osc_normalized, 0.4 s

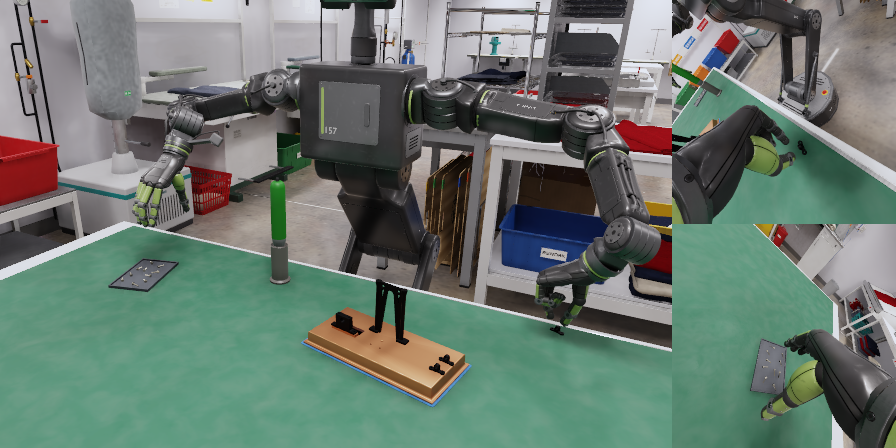R 410 -308 137, 0 0 -100, 100 0 0, 96, tips 15 -12 123, 21 106 124, 4 106 125, -13 107 122, -28 104 102. L 285 544 42, 1 0 -100, 43 90 0, 5, tips 15 -32 124, 15 -61 126, 7 -43 74, -10 -40 66, -21 -39 60. Base. Camera 1270 567 562, -83 -42 -36, -46 89 1

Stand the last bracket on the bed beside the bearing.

[0.000, 0.000, 0.000, 0.000, 0.000, 0.000, -1.00, 0.000, 0.000, 0.000, 0.000, 0.000, 0.000, 0.000, 0.000, 0.000, 0.000, 0.000, 0.000, 0.000, 0.000, 0.000, -0.011, 0.001, -0.013, 0.000, 0.000, 0.000, 0.89, 0.000, 0.000, 0.000, 0.000, 0.000, 0.000, 0.000, 0.000, 0.000, 0.000, 0.000, 0.000, 0.000, 0.000, 0.000, 0.000, 0.000, 0.000]
